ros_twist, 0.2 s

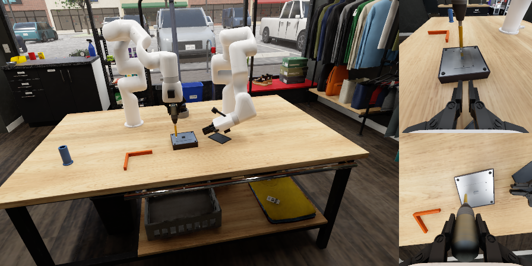R 394 -69 201, 0 0 -100, 16 99 0, 36. L 398 104 65, -9 -93 -37, -100 9 0, 10. Camera 1522 -112 629, -88 14 -45, 17 98 -4

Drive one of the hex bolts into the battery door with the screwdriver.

right_twist: {linear: {x: 0.000, y: 0.002, z: -0.021}, angular: {x: 0.00, y: 0.00, z: 0.00}}
right_gripper: {position: 0.000}
left_twist: {linear: {x: 0.000, y: 0.000, z: 0.000}, angular: {x: 0.00, y: 0.00, z: 0.00}}
left_gripper: {position: 0.010}
